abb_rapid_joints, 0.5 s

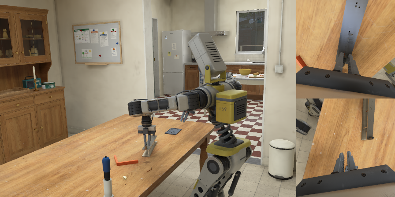R joints 103 55 -118 122 -93 45 -74, 404 -131 914, 19 40 -90, 60 68 42, 10. L joints 83 52 -104 107 -100 75 2, 405 227 835, -2 3 -100, -83 -56 0, 14. Torso joints 409. Base. Camera -894 1416 1481, 72 -67 -19, -69 -73 -4
T_ROB_R: MoveAbsJ [103.2,54.6,-118.3,121.6,-93.0,45.2,-74.1], vmax, fine, tool0;
T_ROB_R: g_MoveTo 10.3;
T_ROB_L: MoveAbsJ [82.9,51.6,-104.2,107.3,-100.0,74.6,2.1], vmax, fine, tool0;
T_ROB_L: g_MoveTo 14.4;
Set_torso [409.4];
Set_base [0.0,0.0,0.0];

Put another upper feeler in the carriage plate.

T_ROB_L: MoveAbsJ [81.3,51.0,-104.7,106.0,-101.1,72.9,1.8], vmax, fine, tool0;
T_ROB_L: g_MoveTo 0.4;
